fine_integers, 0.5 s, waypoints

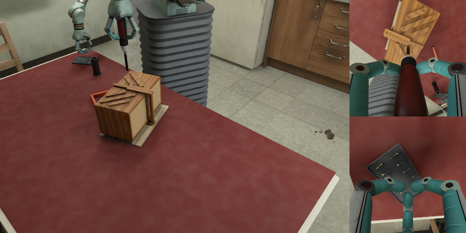R 542 -206 66, 6 9 -99, 100 -8 5, 12, tips 0 -14 133, 12 7 132, -12 7 133. L 414 486 402, 1 0 -100, 99 16 1, 27, tips 0 24 132, 17 -11 131, -17 -11 131. Base. Camera 627 1545 835, -29 -74 -61, -93 38 -1
54191,-20551,6584,-22803,-21180,-1552,1193,0,-1401,13282,1225,708,13249,-1174,714,13268,41392,48633,40182,20296,23952,111,2725,0,2408,13192,1736,-1113,13104,-1715,-1060,13095,0,0,0

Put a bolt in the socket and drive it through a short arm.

54630,-18238,916,-22384,-21759,-1587,1174,0,-1436,13299,1178,745,13248,-1186,731,13283,41417,48612,40270,20377,23971,209,1305,0,1603,12867,-762,-117,10904,493,-355,11390,1,-10,-12
